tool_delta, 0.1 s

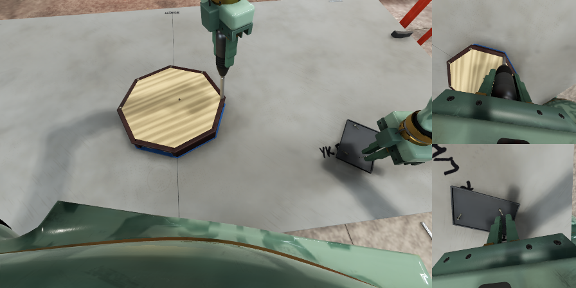R 411 445 181, 0 100 0, -3 0 -100, 10. L 18 292 370, 0 100 0, 55 0 -84, 36. Base. Camera 485, 0 90 43, 100 0 0

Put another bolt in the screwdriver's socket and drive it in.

R500500500 L499500503500499500478 B500500500
